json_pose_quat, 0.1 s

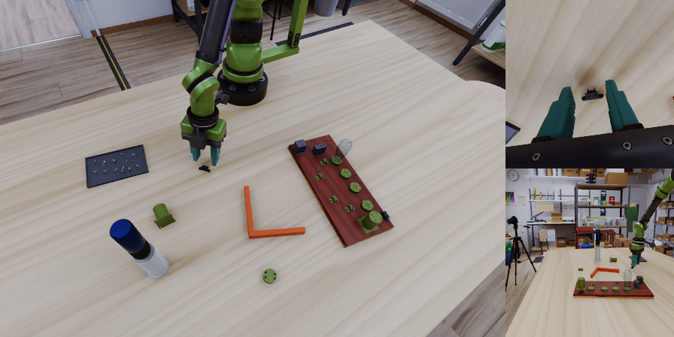R 229 -242 35, 5 -6 -100, 71 70 -1, 40. Camera 622 -380 588, -45 34 -83, 52 85 7
{"arm": {"position": [0.229, -0.242, 0.035], "rotation": [0.037, 0.387, 0.921, -0.019], "gripper": 0.040}}

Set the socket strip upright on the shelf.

{"arm": {"position": [0.230, -0.242, 0.031], "rotation": [0.038, 0.386, 0.921, -0.019]}}
